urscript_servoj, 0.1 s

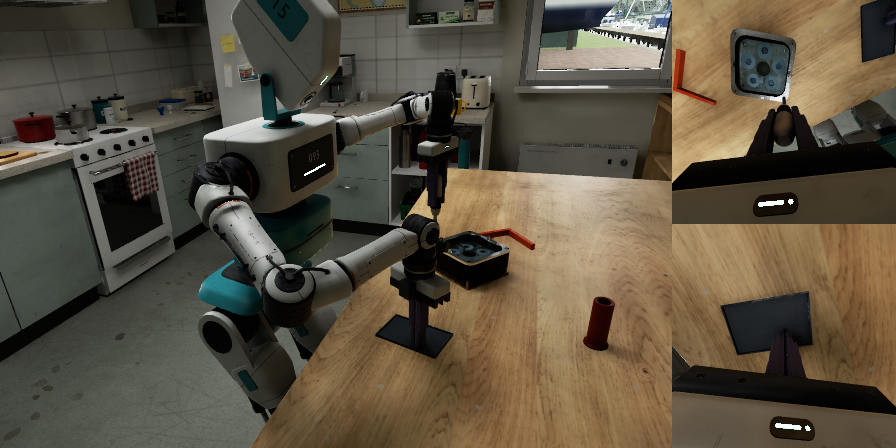R joints 64 28 -73 99 -112 97 1, 448 -103 17, 1 0 -100, 90 -43 0, 2. L joints 106 60 -87 119 105 -100 46, 375 252 211, 0 -1 -100, -26 -97 1, 29. Torso joints 299. Base. Camera 707 -909 650, -45 80 -39, 88 47 -5
servoj([1.1158, 0.4835, -1.2677, 1.7200, -1.9611, 1.6970, 0.0175]) # right
rq_move(252) # right
servoj([1.8416, 1.0489, -1.5200, 2.0838, 1.8348, -1.7501, 0.7985]) # left
rq_move(197) # left
set_torso([0.299])
set_base([0.000, 0.000, 0.0000])

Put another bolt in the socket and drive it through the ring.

servoj([1.1170, 0.5038, -1.2347, 1.7419, -1.9399, 1.6717, 0.0054]) # right
rq_move(255) # right
servoj([1.8614, 1.0257, -1.5023, 2.0571, 1.8592, -1.7755, 0.8022]) # left
rq_move(255) # left
set_base([0.000, 0.000, 0.0003])
